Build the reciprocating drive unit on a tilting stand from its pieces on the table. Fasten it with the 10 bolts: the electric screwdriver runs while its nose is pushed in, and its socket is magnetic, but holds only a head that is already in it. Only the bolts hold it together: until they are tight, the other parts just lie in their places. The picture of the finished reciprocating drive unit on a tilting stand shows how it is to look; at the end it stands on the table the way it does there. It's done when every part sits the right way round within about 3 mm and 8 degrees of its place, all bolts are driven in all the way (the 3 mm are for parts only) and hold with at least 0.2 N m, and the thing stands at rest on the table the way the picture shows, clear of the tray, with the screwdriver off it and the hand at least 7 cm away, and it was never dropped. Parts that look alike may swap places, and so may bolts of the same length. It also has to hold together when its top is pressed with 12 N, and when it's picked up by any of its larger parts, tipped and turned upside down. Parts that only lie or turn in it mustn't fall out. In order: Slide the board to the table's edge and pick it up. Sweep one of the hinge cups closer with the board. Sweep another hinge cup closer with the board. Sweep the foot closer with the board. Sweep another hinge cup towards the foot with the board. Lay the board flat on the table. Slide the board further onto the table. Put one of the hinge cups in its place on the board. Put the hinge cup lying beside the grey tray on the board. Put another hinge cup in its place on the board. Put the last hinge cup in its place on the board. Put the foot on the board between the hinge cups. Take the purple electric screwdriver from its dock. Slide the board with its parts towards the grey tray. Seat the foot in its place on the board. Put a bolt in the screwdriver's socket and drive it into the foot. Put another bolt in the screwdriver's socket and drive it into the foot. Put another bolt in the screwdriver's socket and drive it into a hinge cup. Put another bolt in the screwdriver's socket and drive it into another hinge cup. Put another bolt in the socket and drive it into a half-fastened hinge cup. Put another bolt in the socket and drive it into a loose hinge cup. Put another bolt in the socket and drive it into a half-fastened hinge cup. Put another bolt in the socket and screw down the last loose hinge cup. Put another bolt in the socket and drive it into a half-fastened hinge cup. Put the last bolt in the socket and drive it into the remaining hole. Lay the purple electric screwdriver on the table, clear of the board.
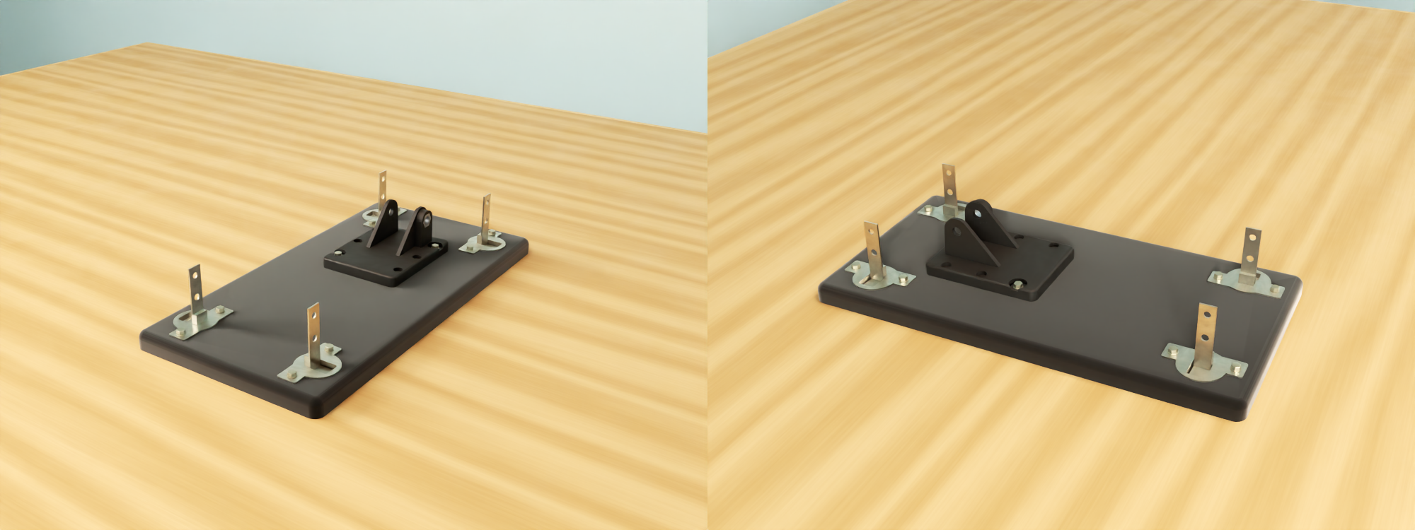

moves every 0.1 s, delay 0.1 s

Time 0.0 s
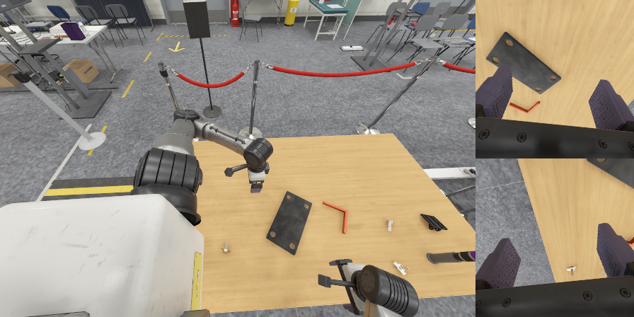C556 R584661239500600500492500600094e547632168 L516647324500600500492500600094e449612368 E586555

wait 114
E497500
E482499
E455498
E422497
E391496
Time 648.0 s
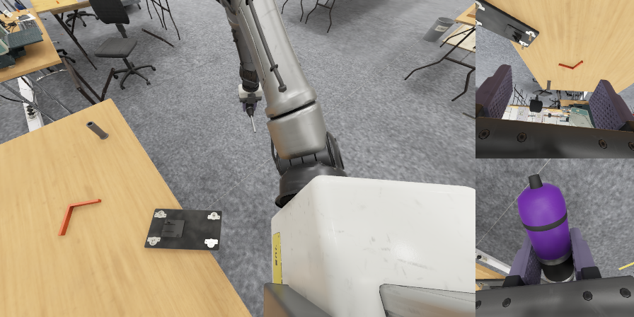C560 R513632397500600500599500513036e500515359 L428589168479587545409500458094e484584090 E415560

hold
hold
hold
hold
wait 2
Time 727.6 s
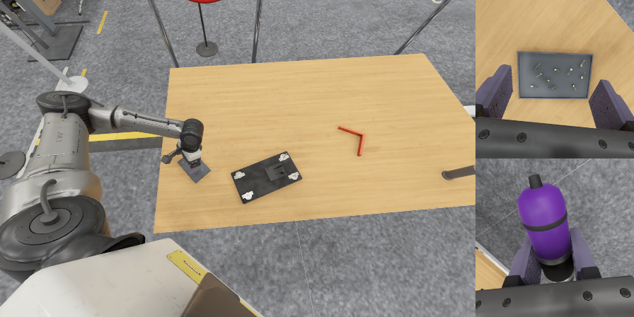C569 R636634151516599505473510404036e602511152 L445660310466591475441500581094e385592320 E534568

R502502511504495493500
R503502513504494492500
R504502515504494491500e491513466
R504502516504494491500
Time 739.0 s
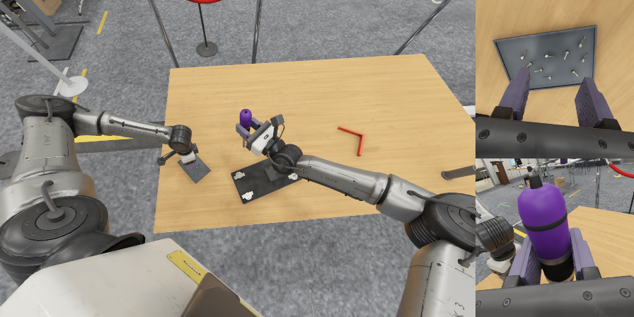C569 R503612325428500570570499572036e595579247 L444672316493600494460502592052e375589314 E534568

R498504502 L500522505504505493466
R500500501 L500517503
L501512501501500499500
R500499500500500501500 L500507500
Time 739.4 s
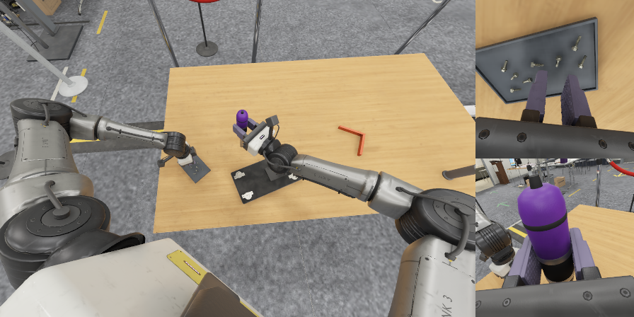C568 R500612327428500569569499572036e593578250 L443679319505600501468500595016e373589312 E534568

L499504500
hold
hold
hold
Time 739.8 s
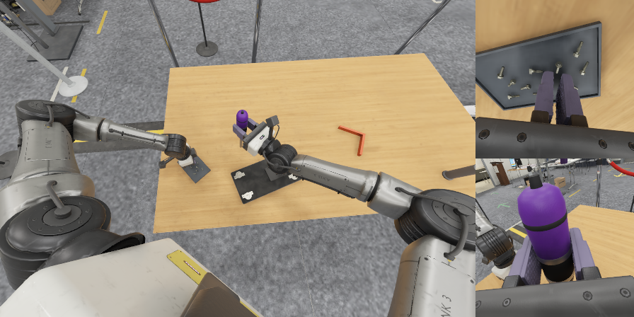C568 R500612327428500569569500572036e593578250 L442682319506600502468500595008e373590312 E534568

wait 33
L500501501
L499503501499499500500
L499504500
L499505500
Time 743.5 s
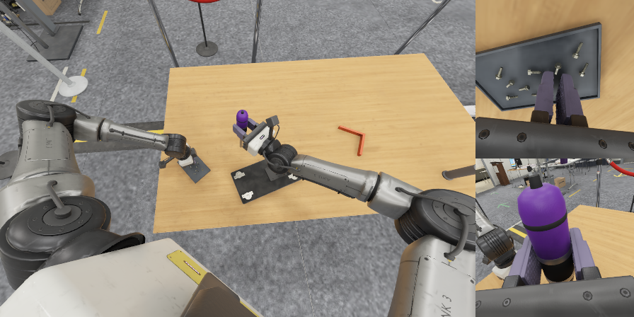C568 R500612327428500569569500572036e593578250 L442682319506600501467501594008e373590312 E534568

L500504500
L500503500
L500503501
L500503501
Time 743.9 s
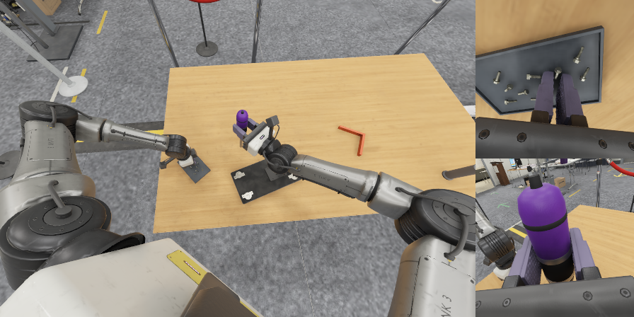C568 R500612327428500569569500572036e593578250 L442684319506600501467501594008e374591312 E534568

L500500500
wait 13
L500500501500500500492
hold
hold
hold
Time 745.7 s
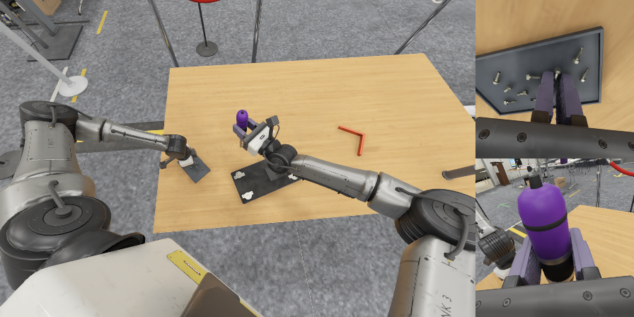C568 R500612327428500569569500572036e593578250 L442684319506600501467501594008e374591312 E534568

hold
hold
hold
hold
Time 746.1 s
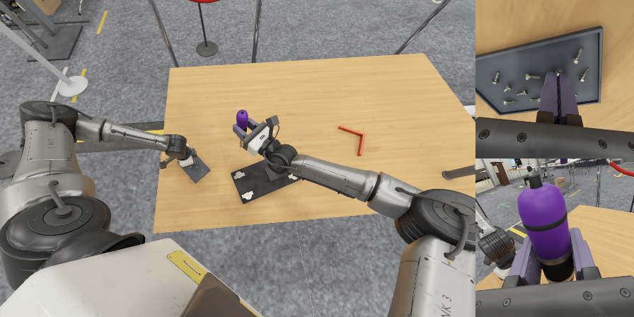C568 R500612327428500569569500572036e593578250 L442684319506600501467501594001e374591312 E534568

hold
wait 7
L500499500
L500496500
L500490500
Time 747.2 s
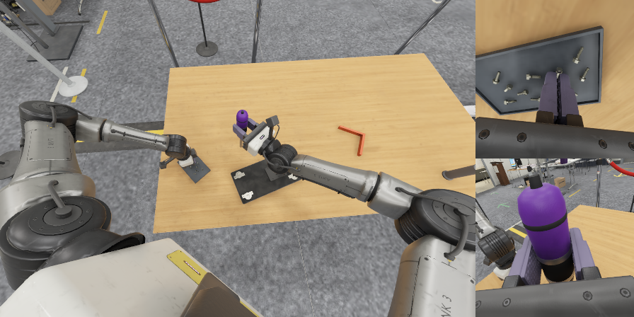C568 R500612327428500569569500572036e593578250 L442684319506600501467501594002e374591312 E534568

L500485500
L504481501498496499500
L509478502495492498500
L517481504489486496500
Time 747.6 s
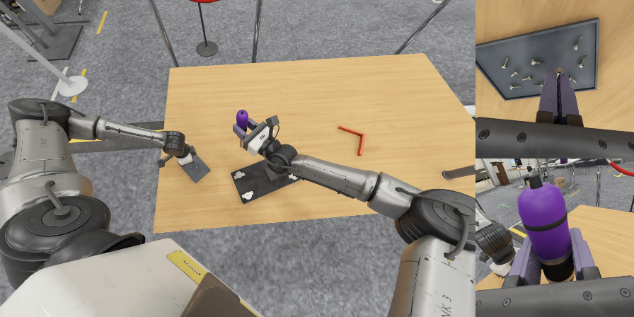C568 R500612327428500569569500572036e593578250 L443677319507600499463503593002e372588312 E534568

L524487505484479494500
L530492507479473493500
L534495508476470493500
L536496508474469495500
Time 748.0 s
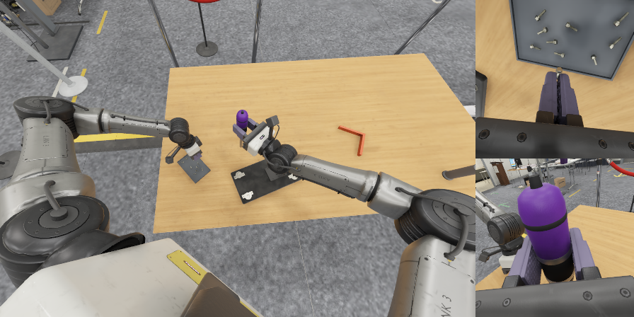C568 R500612327428500569569500572036e593578250 L454672321519596478436529571002e375589314 E534568

L536495509472470498500
L535495509470472500500
L534495508469473502500
L534495507468475504500e528518510
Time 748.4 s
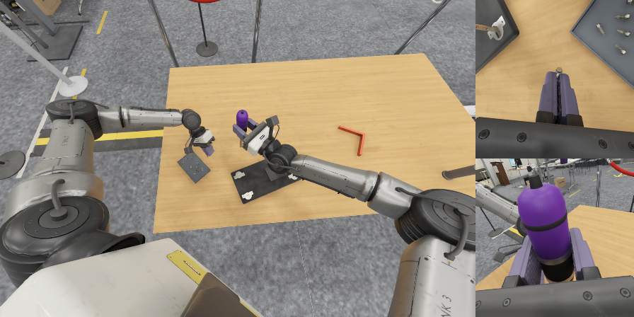C568 R500612327428500569569500572036e593578250 L471669325539577449415551512002e387598319 E534568

L534494508466477506500
L534493509465480508500
L533494508465482509500
L532494506466485510500
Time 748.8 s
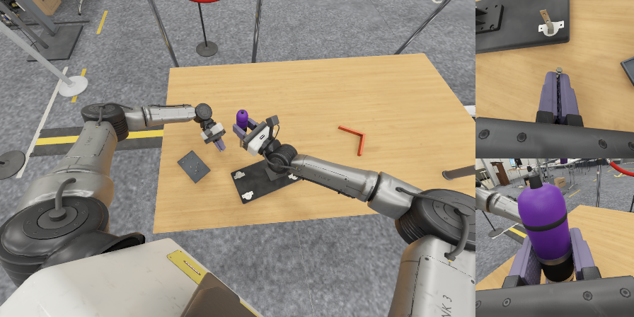C568 R500612327428500569569500572036e593578250 L484667329549553431413537466002e398604322 E534568

L530494506467488510500
L527494502473491508500
L523494496481494506500
L517494490490497504500
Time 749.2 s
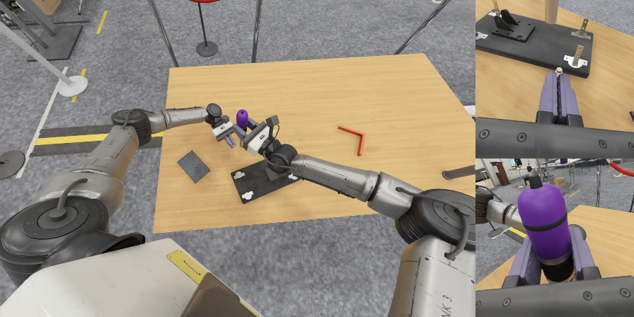C568 R500612327428500569569500572036e593578250 L498664330557526422419502442002e414614323 E534568

L513495487496498501500e501506496
L509496490499499500500
L506497493
hold
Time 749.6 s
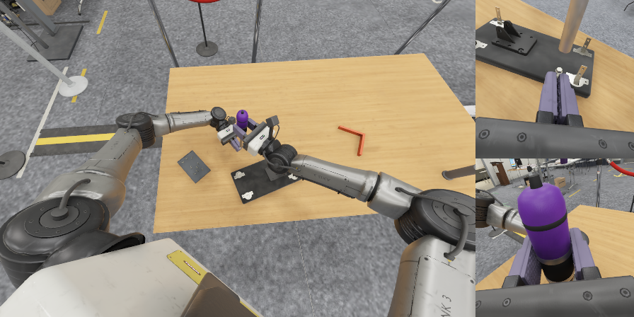C568 R500612327428500569569500572036e593578250 L502662326558523422420499440002e415616322 E534568

hold
hold
hold
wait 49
R500499500500503500500
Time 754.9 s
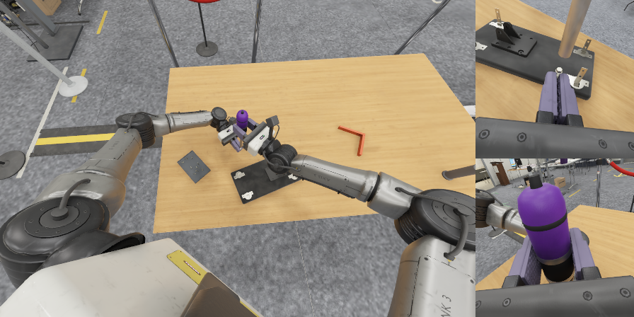C568 R500612327428500569569500572036e593578250 L502662325558523422420499440002e415616322 E534568

R500499501500506500500
R500499501500511500500
R501499502500515500500
R502500502500517500500 L500500500
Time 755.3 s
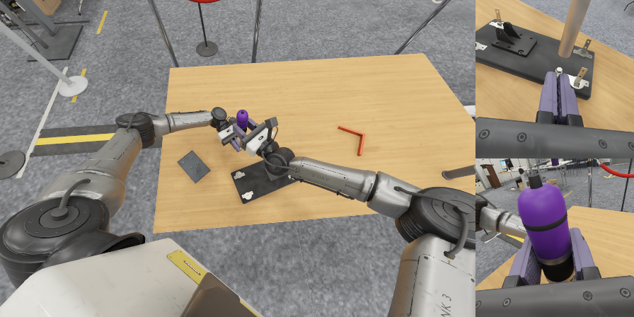C568 R500612328435500576576500565036e592577251 L502662325558523422420499440002e415616322 E534568

R502499502500517500500
R502499501500518500500
R502499501500518500500
R501500501500518500500e485503510
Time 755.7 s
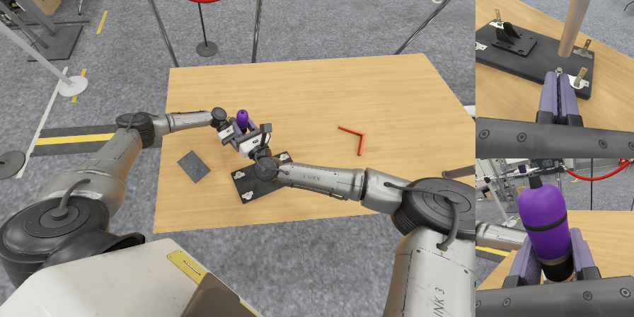C568 R501612328456500590590500544036e587574255 L502662325558523422420499440002e415616322 E534568

R502500502500518500500
R502500501500518500500
R502499500501518501500
R502499500501517501500
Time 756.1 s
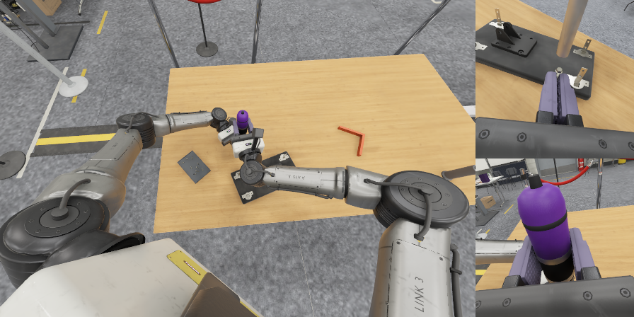C569 R503614328483500599599499517036e581579257 L503664325557523421419499441002e416617322 E534568

R501499500500517500500e481509509
R502499500500517500500
R502499500500516500500
R502499500500512500500
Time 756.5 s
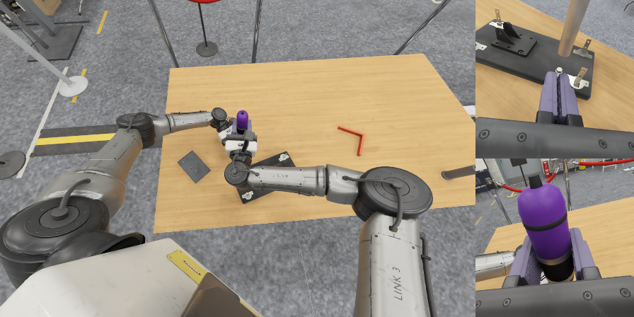C569 R504614328509500600600499491036e574584261 L503664325557523421419499441002e416617322 E534568

R500499500501507500500
R501499501501503500500
hold
R500499500
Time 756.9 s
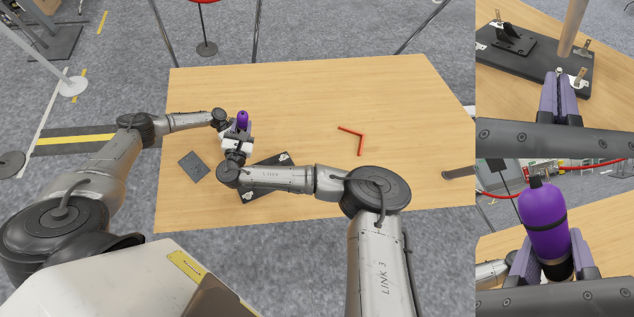C569 R505614328521500598598500479036e570586262 L503664325557523421419499441002e416617322 E534568

R500499500500500500500
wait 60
R499500500
R499502500
R499504500
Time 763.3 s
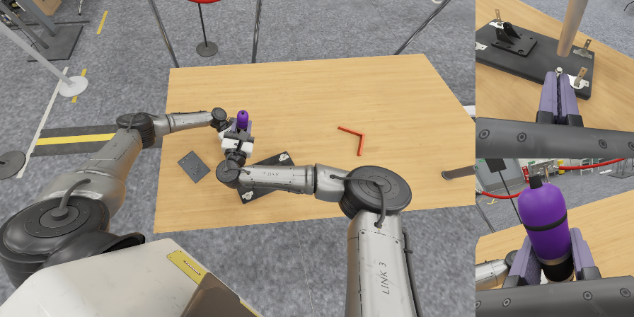C569 R505614328521500598598500479036e569587262 L503664325557523421419499441002e416617322 E534568

R499506500
R499506501
R500506501
R500505501
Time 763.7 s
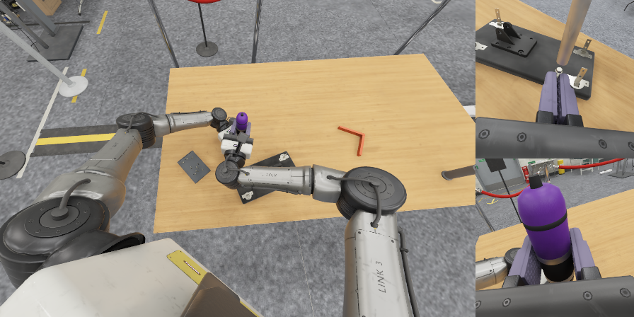C569 R504617328521500598598500479036e569588262 L503664324557523421419499441002e416617322 E534568

R500504500
R499502500
R499502500
R500502501
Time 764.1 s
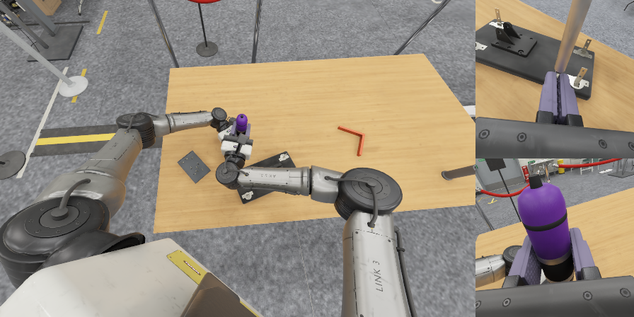C569 R504619328521500598598500479036e568590262 L503664324557523421419499441002e416617322 E534568

R500502500
R500499500
hold
L500499501
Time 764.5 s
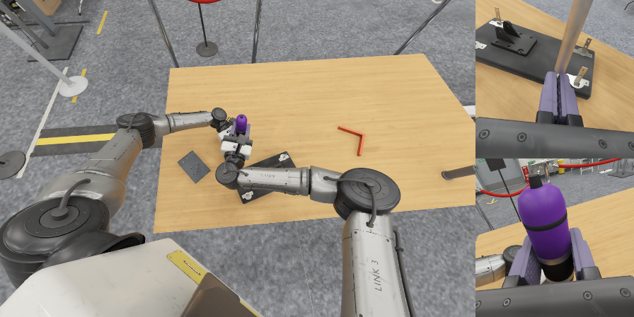C569 R504619328521500598598499479036e568590262 L503664324557524421419499441002e416617322 E534568

hold
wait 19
R501500500
hold
hold
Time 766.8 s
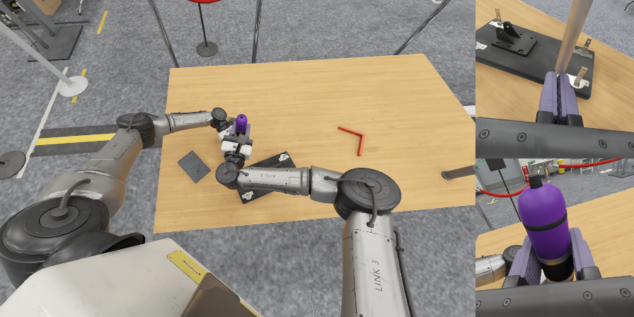C569 R504619328521500598598500479036e568590262 L503664325557524421419499441002e416617322 E534568

R501499500
hold
R500499500
hold
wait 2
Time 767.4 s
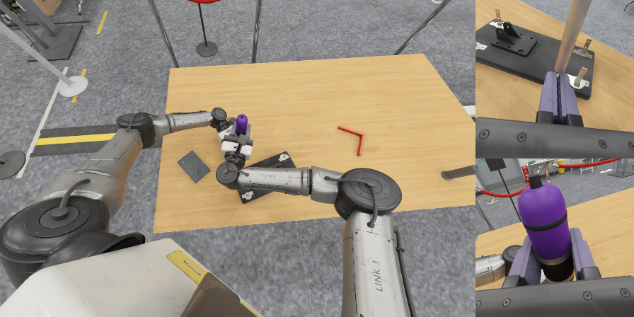C569 R504619328521500598598500479036e568590262 L503664325557523421419499441002e416617322 E534568

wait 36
R500500500500497500500
R499500501500490500500
R499501501500484500500
R499501500500481500500
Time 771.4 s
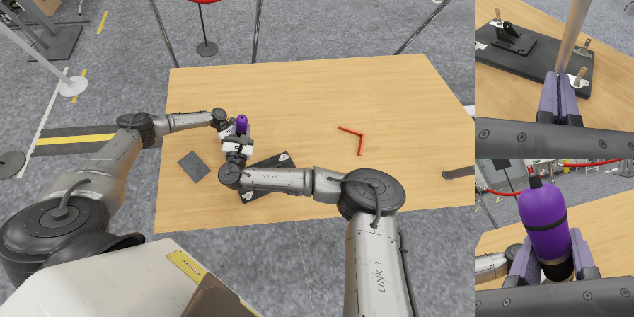C569 R504619328515500599599500485036e571589261 L503664325557524421419499441002e416617322 E534568

R498501500500480500500
R498500500500481500500
R498500500500481500500
R496500500500481499500 L500499500
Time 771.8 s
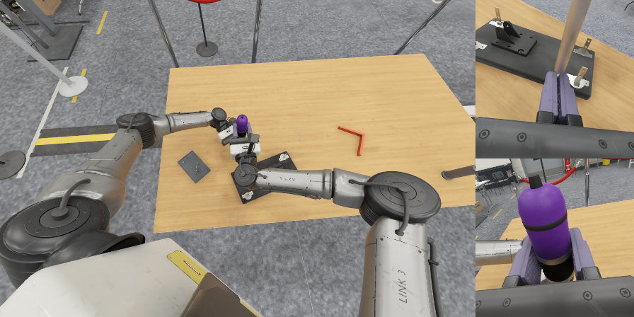C569 R503619328486500599599500514036e579583258 L503664325557524421419499441001e416617322 E534568

R497500500500481500500
R497501500500481500500
R498500499500481500500
R498499498501481500500
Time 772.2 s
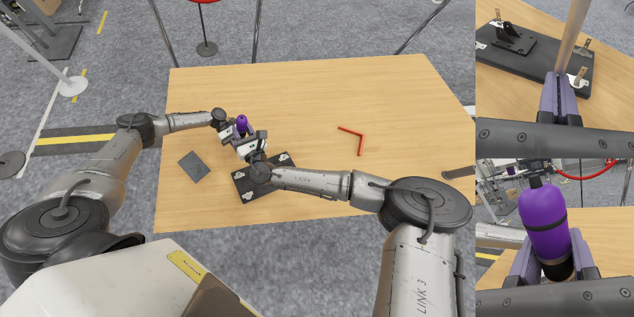C569 R502620328458500591591500542036e586580254 L503664325557524421419499441001e416617322 E534568

R499500499500481501500
R498500499500480501500
R498500499500486500500
R500500500500499500500
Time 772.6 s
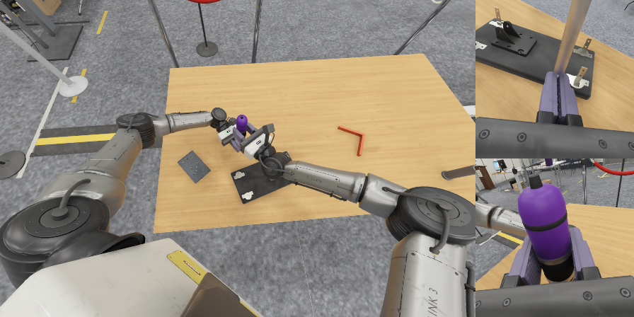C569 R501620327434500575575500566036e591583249 L503664324557524421419499441001e416617322 E534568

R501500501500508500500
R501501501500510500500
R501501501500508500500
R501500501
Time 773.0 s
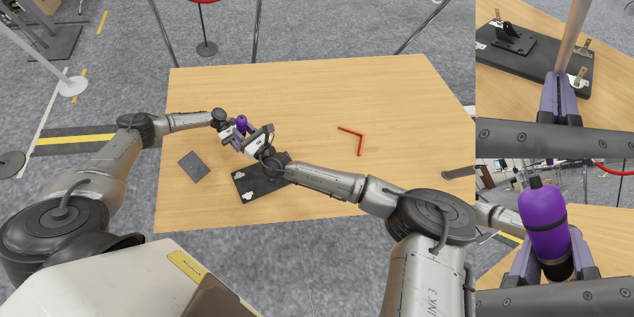C569 R501620327438500578578500562036e591583250 L503664324557524421419499441001e416617322 E534568

hold
hold
hold
hold
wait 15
